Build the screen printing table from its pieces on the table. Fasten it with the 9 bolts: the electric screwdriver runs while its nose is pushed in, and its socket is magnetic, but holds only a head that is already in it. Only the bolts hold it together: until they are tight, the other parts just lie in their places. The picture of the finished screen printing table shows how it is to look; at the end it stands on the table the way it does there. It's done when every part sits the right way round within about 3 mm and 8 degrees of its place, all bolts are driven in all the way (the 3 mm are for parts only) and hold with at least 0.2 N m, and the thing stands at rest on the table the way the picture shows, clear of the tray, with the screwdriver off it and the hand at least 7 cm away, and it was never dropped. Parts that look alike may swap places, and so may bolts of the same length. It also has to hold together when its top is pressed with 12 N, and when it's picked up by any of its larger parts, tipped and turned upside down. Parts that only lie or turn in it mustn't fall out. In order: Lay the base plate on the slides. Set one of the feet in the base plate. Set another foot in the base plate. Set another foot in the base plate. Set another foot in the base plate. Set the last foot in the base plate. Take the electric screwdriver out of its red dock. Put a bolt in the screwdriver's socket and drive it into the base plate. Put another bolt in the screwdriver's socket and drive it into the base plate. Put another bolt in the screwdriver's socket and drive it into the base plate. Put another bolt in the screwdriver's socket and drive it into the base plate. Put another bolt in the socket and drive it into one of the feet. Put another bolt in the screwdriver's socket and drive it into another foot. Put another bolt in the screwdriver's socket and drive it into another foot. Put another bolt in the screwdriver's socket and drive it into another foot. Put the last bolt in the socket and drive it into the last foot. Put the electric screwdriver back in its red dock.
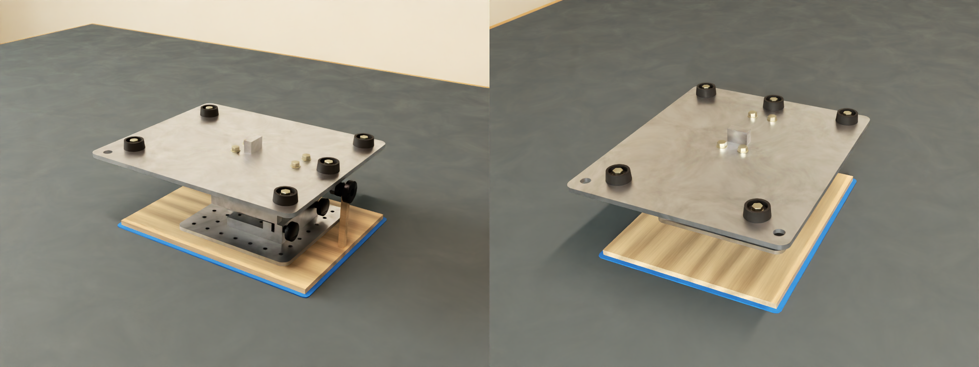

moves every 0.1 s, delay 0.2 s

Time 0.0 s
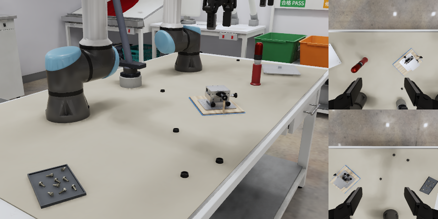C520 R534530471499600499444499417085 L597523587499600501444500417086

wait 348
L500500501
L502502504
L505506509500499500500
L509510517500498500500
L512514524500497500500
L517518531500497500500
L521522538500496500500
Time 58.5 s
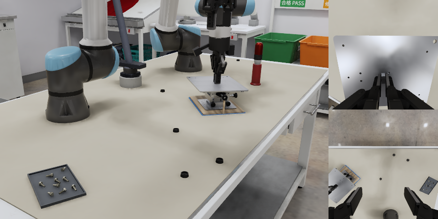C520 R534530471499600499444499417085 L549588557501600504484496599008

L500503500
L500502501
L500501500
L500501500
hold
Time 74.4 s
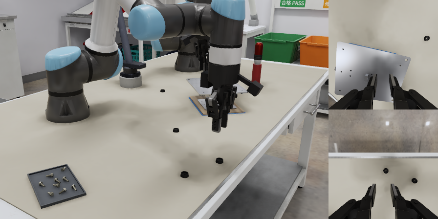C520 R534592447499600500444500417032 L533578569501600504454497589032

R500514496 L461512533499477500500
R500507498 L463517532499477500500
L465520530499478500500
R500500500 L467523528499480501500
L468525526499481501500
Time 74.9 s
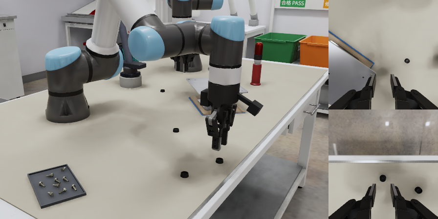C520 R535599445499600500444499417032 L513585587501600502421499561032

L472524523499483501500
L477521519500486501500
L485515513500491501500
L491510509500495500500
L496505505
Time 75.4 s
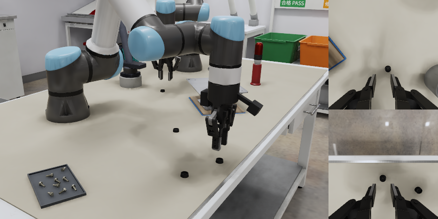C520 R535598445499600500444499417032 L500597598500600502407500536032

hold
L500500500500500501500
hold
hold
hold
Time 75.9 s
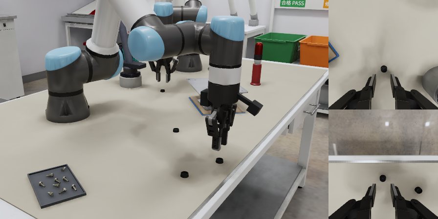C520 R535598445499600500444499417032 L499598599500600501406499535032

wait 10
L500502500
L499505500
L499509500
L499512500
L500514500
L499516499
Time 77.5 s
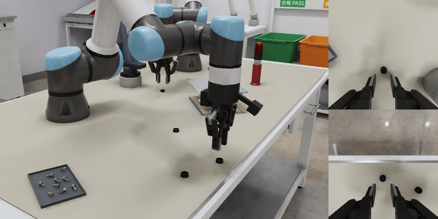C520 R535598445499600500444499417032 L498601599500600502406499535032

L499514499
L499511500
L500507500
L500504500
L500501500
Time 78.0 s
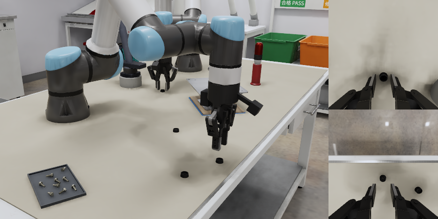C520 R535598445499600500444499417032 L498608599500600502406499535032

hold
L500500500500500500486
hold
hold
hold
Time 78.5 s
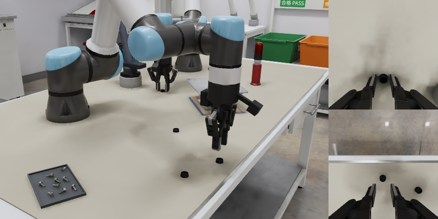C520 R535598445499600500444499417032 L498609599500600501406499535019

L500500500500500500490
L500500500500500500490
L500500500500500500491
hold
hold
L500497501
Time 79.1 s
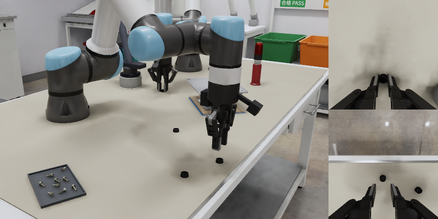C520 R535598445499600500444499417032 L498609599500600501406499535018

L500493501
L501488499
L504482497
L509475494
L515469491
L521467487
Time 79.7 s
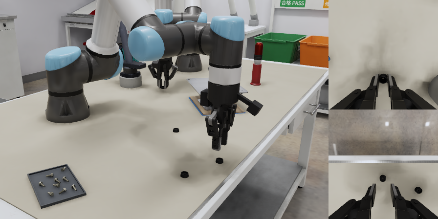C520 R535598445499600500444499417032 L499602599500600501406499535018

L526468484
L531471481
L534475477
L536485476
L536493477
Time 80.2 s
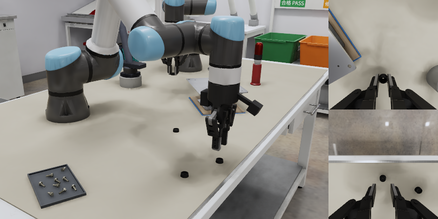C520 R535598445499600500444499417032 L513586590499600501406499535018

L531499480
L525502484
L517503489499500499500
L510503493
L505502496
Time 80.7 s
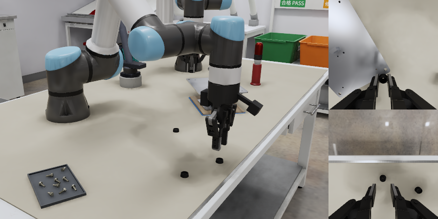C520 R535598445499600500444499417032 L529583579499600502406498535018

hold
hold
hold
hold
hold
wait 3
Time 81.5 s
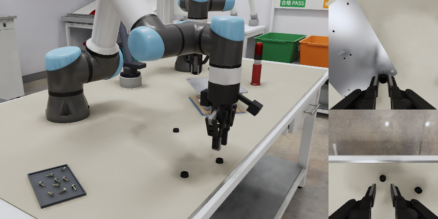C520 R535598445499600500444499417032 L530584578500600501406499535018

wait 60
R500502500
R501505500 L499502500
R501509500 L499504499
R500512500 L500506499
R500514500 L501507499
R501516500 L501509500
R501514500 L500509500
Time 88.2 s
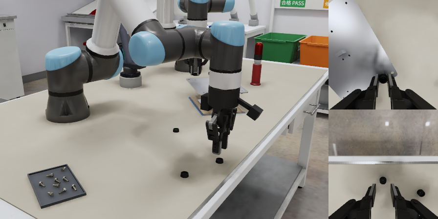C520 R535603445499600500444499417032 L530586578500600501406499535018

R501510500 L500508500
R501506499 L500505500
R500504500 L500503500
hold
hold
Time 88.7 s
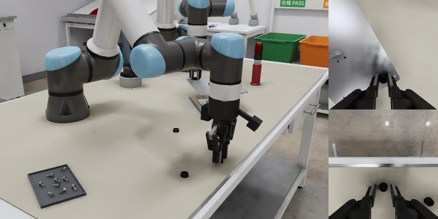C520 R535608445499600500444499417032 L530590578500600501406499535018

R500500500500500500486 L500500500500500500514
L500500500500500500504
hold
hold
R500500500500500500491
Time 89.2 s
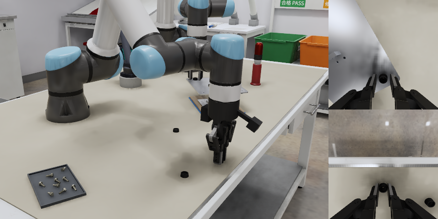C520 R535609445499600500444499417019 L530590578500600501406499535023

R500500500500500500491
R500500500500500500491 L500500500500500500510
L499500500
hold
hold
hold
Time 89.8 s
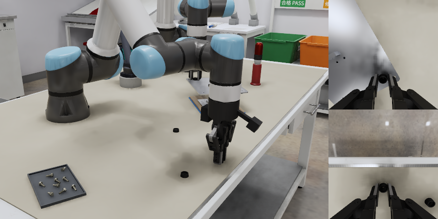C520 R535609445499600500444499417018 L530590578500600501406499535023

hold
R500499500 L500499500
R500496500 L500496500
R500492502 L501492500
R500487506 L503488501500499500500
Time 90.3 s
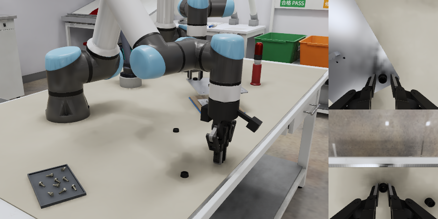C520 R535608445499600500444499417018 L530589578500600501406499535033

R500483512 L506485505500498500500
R500481521 L512484511500496500500
R499481532 L518485519500493500500
R499482542 L525490527500489500500
R500484548 L530494534501487500500
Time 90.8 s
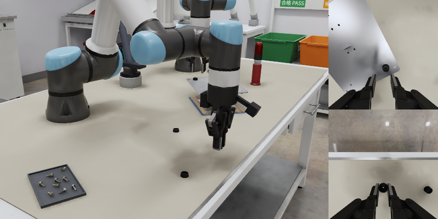C520 R535599454500600499444499417018 L535582582500600500404499529033

R499487551 L534497539501485500500
R497489553 L535498543501484500500
R498489553 L534499545501484500500
R499488554 L532499545501484499500
R500487555 L531500545501484499500
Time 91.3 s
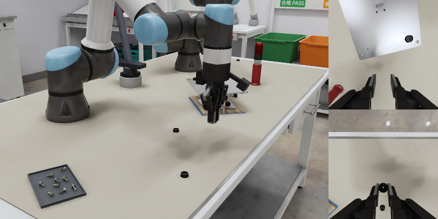C520 R534592481500600499444499417018 L553580603498600500400498501033

R499488556 L530501545501484499500
R499489556 L530501546501483499500
R499491555 L529500546501483500500
R500492554 L528501546501484500500
R501493551 L526503547502484499500
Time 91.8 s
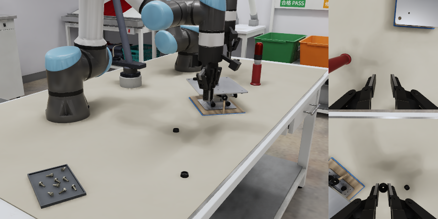C520 R534586511500600499444499417018 L569580627498600499404498471033

R500494544 L526503547502483499500
R499496536 L526503548501483500500
R499498525 L525503549501483500500
R500499515 L523503549501484499500
R500499507 L522505550501484499500
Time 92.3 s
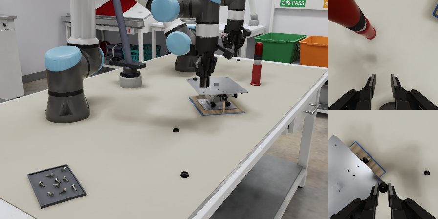C520 R534583533500600499444499417018 L583581652498600499418498443033

L521506551501483500500
L520506551502483500500
L520506551502484500500
L519507550501484500500
L518507550501484500500
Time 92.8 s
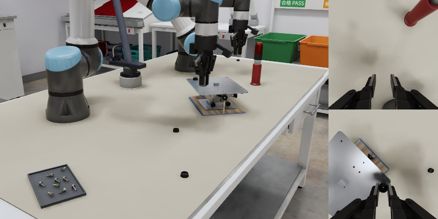C520 R534583535500600499444500417018 L594584679498600499439498421033

L518506551502484499500
L517506552502484499500
L515507553501484500500
L514508553501484500500
L513510554501483500500
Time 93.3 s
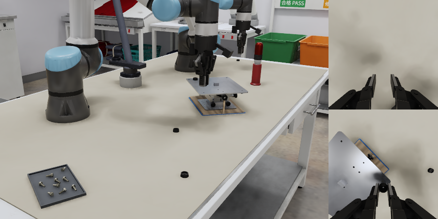C520 R534583535500600499444500417018 L603588706499600498465498407033

L512510553501484500500
L511510554502484499500
L509509553502484499500
L508510554501484500500
L507511551501486500500
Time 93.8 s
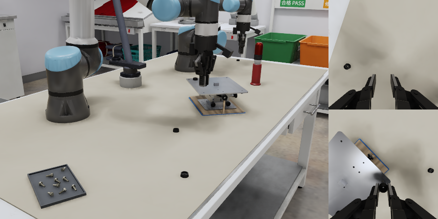C520 R534583535500600499444500417018 L609593734499600498494498400033

R500500500499500500500 L505511544501488500500
L504509535501490499500
L502506525501493499500
L501503516502496500500
hold
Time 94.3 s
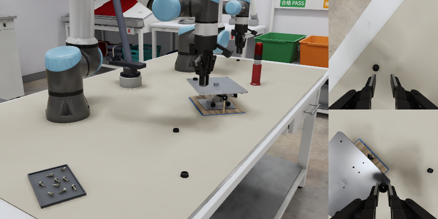C520 R534583534500600499444499417018 L611598755500600498515498401033

hold
L500500500
hold
hold
hold
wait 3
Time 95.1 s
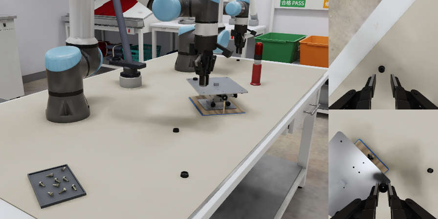C520 R534583535500600499444499417018 L611598757499600500516500401033

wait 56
R500501500 L501502500
R500503500 L501505500
R500505500 L500509499
R500507501 L500512499
R500508501 L500515500
R500509501 L500515501
R500509501 L500513501
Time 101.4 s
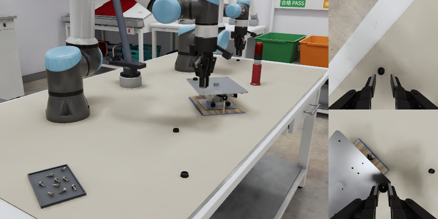C520 R534586535500600499444499417018 L612603757499600499516500401033

R500508500 L500509500
R500505500 L500506500
R501503500 L500504500
hold
R500500500
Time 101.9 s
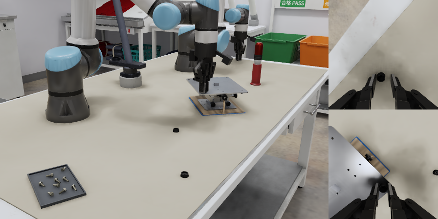C520 R534590535500600499444499417018 L612608757499600499516500401033

hold
R500500500500500500515 L500500500500500500486
R500500500500500500504
hold
hold
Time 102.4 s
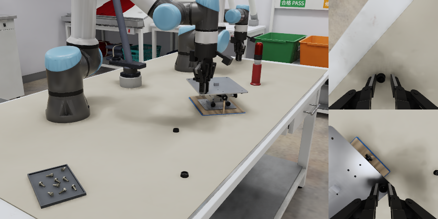C520 R534590535500600499444499417035 L612608757499600500516500401019

hold
L500501500500500500491
L500501500500500500491
L500501500500500500491
hold
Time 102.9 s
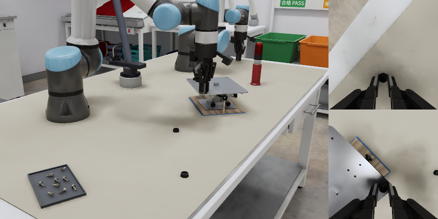C520 R534590535500600499444499417022 L612608757499600500516500401018

R500500500500500500510
R499500500
hold
hold
R500499500 L500500500
R500496500 L500497500
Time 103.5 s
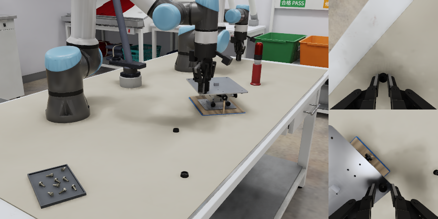C520 R534590535500600499444499417032 L612608757499600500516500401018

R500491499 L500492498
R498487497 L500487495
R495487492 L501483489500501500500
R491489484 L502482480500502500500
R486494476 L502483470500503501500
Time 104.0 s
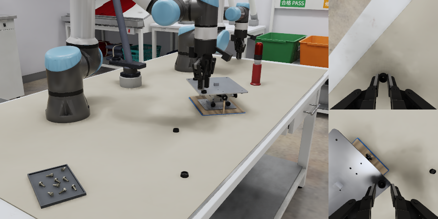C520 R533585533500600499444499417032 L612603754500600500516500401018

R481501468 L502484461500504501500
R477509461 L502486454499504500500
R474516457 L501488450499504500500
R473519456 L499489448499505500500
R473521456 L498490448499505500500
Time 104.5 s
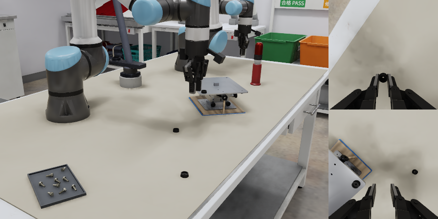C520 R521588513500600499444500417032 L612595730499600501508501400018

R476520460 L497491448499505500500
R480519466 L496490448499505500500
R485515474 L494490448499505500500
R489511483 L493491448498505500500
R494506490 L492492447498505501500
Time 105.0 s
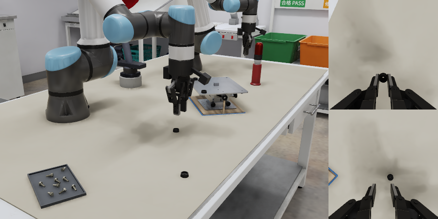C520 R510597496500600500444500417032 L610590705499600501500501400018

L491493447499505501500
L490494447499505500500
R500500500 L490494448498505500500
L489495448498505500500
L487496449499505500500
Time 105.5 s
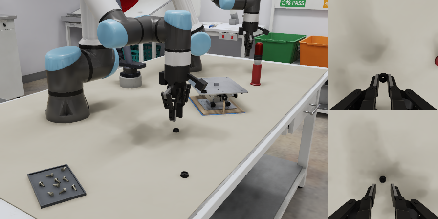C520 R509599493500600499444499417032 L605586677499600501490501400018

L485496449499505500500
L484495448498505500500
L483495449498505501500
L482495450499506501500
L481497451499506501500
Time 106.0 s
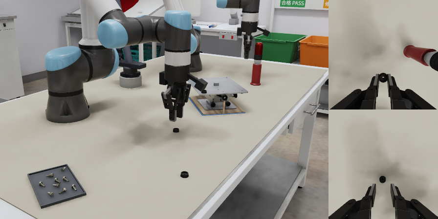C520 R509599493499600499444499417032 L596583650499600501481501402018

L480498450498505500500
L478499451498505500500
L477499452499505500500
L476500453499505501500
L476501453499505501500
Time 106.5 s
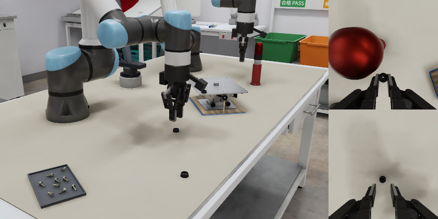C520 R509599493499600499444499417032 L585582624500600502472502404018

L475502453498505501500
L474501453498505501500
L473501454499505500500
L472503456499505500500
L473504461499504501500
